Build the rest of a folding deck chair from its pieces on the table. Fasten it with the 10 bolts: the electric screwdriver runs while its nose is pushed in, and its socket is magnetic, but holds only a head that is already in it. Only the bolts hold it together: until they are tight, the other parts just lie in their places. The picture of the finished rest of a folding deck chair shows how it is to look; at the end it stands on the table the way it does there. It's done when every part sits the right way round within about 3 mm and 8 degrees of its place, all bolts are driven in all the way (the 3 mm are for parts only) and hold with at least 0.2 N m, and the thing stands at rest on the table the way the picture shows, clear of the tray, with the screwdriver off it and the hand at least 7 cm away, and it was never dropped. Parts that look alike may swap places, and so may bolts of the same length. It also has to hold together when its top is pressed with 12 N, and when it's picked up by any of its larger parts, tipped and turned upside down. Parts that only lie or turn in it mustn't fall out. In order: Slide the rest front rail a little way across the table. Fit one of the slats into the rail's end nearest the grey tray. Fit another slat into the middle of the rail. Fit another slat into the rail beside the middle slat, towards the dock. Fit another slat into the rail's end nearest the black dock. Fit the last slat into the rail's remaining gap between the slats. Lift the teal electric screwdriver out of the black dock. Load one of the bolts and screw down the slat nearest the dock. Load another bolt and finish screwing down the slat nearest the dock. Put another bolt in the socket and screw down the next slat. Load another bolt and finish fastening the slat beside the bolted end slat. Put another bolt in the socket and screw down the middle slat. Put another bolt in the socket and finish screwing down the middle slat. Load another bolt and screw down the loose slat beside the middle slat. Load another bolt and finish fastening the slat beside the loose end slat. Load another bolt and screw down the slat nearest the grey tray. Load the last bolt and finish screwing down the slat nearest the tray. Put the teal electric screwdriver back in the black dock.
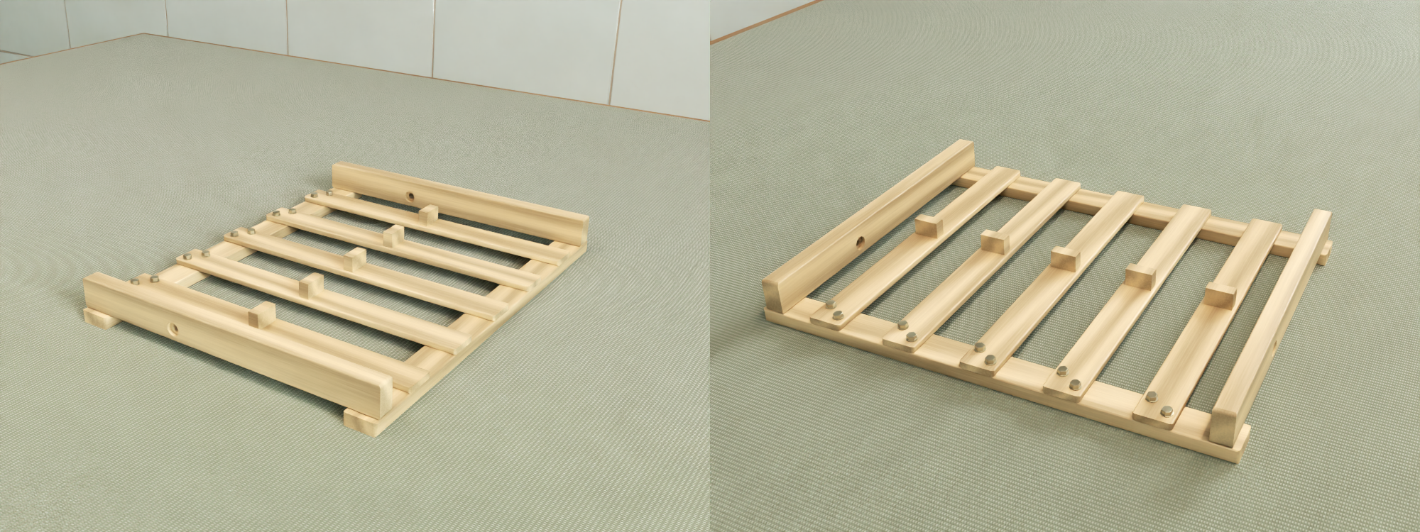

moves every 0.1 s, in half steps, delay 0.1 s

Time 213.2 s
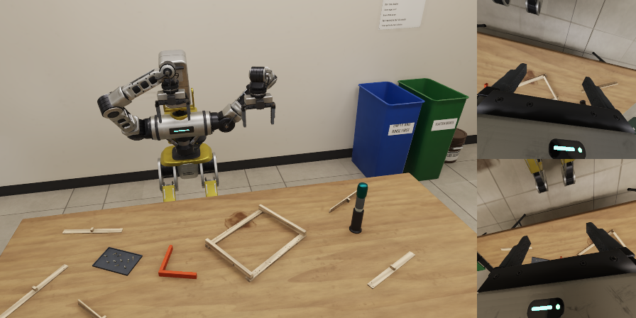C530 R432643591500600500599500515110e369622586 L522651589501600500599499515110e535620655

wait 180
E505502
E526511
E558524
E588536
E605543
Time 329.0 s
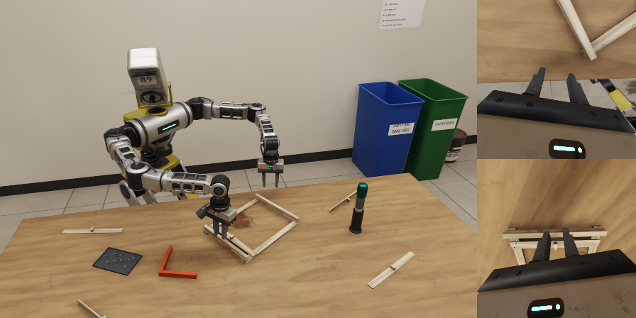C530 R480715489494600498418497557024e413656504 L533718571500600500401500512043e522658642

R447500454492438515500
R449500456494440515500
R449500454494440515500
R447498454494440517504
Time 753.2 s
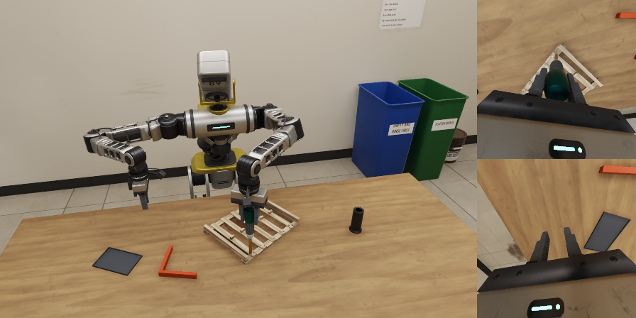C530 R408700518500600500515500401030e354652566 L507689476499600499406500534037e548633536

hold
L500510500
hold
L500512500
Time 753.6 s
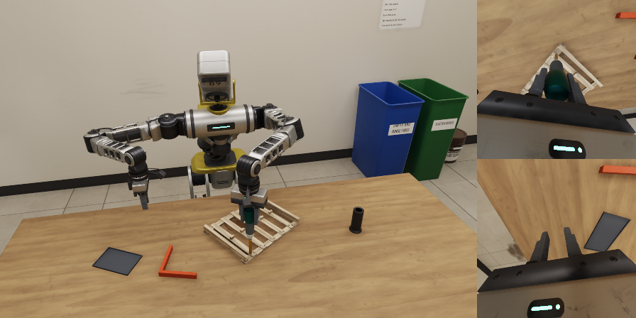C530 R408700518500600500515500401030e354652566 L507689476499600499406500533037e548633536

hold
hold
hold
hold
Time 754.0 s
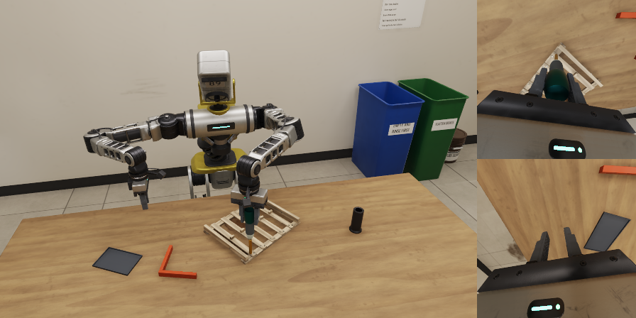C530 R408700518500600500515500401030e354652566 L507689476499600499406500533037e548633536

hold
hold
hold
hold
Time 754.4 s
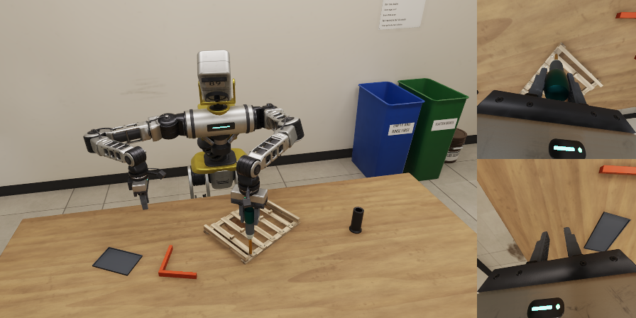C530 R408700518500600500515500401030e354652566 L507689476499600499406500533037e548633536

hold
hold
L500512500
hold
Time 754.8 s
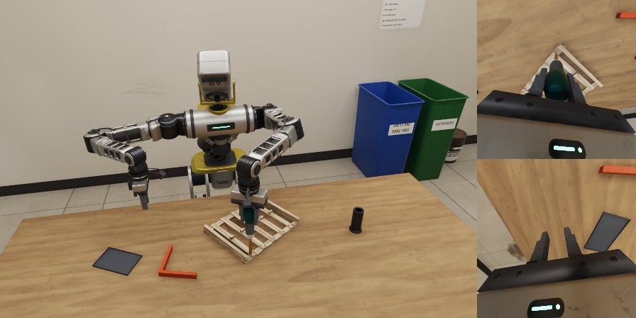C530 R408700518500600500515500401030e354652566 L507689476499600499406500533037e548633536

hold
hold
hold
hold
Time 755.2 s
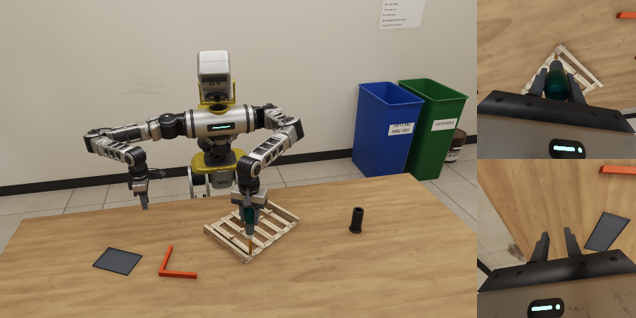C530 R408700518500600500515500401030e354652566 L507689476499600499406500533037e548633536

hold
hold
hold
hold
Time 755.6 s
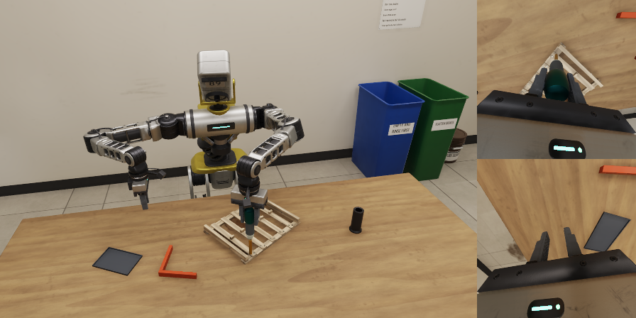C530 R408700518500600500515500401030e354652566 L507689476499600499406500533037e548633536

hold
hold
hold
hold
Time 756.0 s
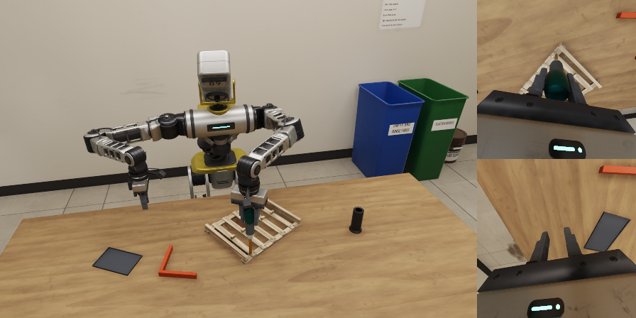C530 R408700518500600500515500401030e354652566 L507689476499600499406500533037e548633536

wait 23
L500506500
L500502500
L508502506496502506500
L522504515490502516500e569490522
Re500496500 L533506523481500526500
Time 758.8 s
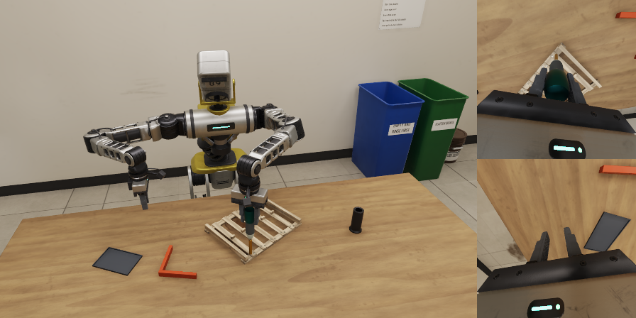C530 R408700518500600500515500401030e354652566 L508689477498600498406499534037e550633537

L537510529477500529500
L539514531477500529500
L537518529479500529500
L529510523485500524500
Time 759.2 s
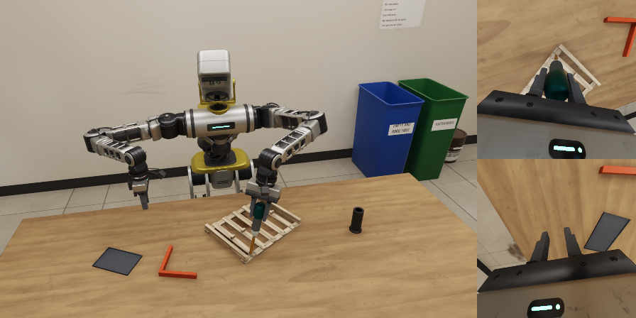C530 R408700518500600500515500401030e354651566 L515690482477596482408485536037e575632547

L518498516492500516500
L506486508
L496472500502502498500
L482462484510500484500
